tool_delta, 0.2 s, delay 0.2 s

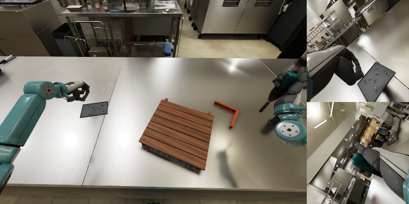R 434 269 394, -40 -36 84, 90 1 43, 0, tips 66 96 78, 20 31 84, 5 25 69. L -344 482 472, 14 97 18, -13 19 -97, 0, tips 18 -38 103, 20 -50 104, 6 -43 70. Base. Head 0 48. Camera 594, 0 74 67, 100 0 0

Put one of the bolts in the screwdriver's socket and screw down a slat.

R497410529524501509500t498500502i501500489m501504491 L503503571480506504500t500502503i498492504m500500505 B500500500
